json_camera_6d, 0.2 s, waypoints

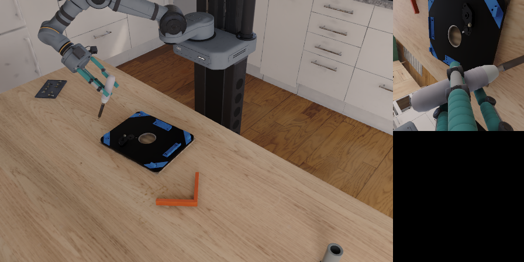R -331 -157 1329, 71 69 13, -70 70 10, 45. Base. Camera 1651, 0 -77 -64
{"arm": {"position": [-0.331, -0.157, 1.329], "rotation": [0.024, 0.163, -0.986, -0.704, 0.703, 0.099], "gripper": 0.045}, "base": [0.000, 0.000, 0.000]}

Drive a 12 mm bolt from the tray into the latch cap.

{"arm": {"position": [-0.301, -0.141, 1.289], "rotation": [-0.063, 0.156, -0.986, -0.620, 0.768, 0.161], "gripper": 0.030}, "base": [0.000, 0.000, 0.000]}
